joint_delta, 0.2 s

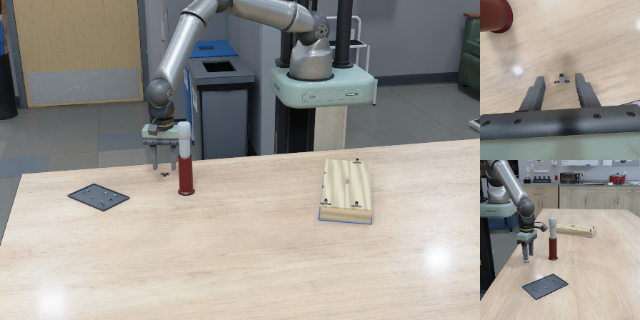R joints 74 64 24 77 -31 45 -25, 351 -535 39, 0 0 -100, -27 -96 0, 44. Torso joints 569. Base. Camera 2039 -635 771, -90 18 -39, 19 98 0

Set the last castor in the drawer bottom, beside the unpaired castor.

R498509497493500497503476
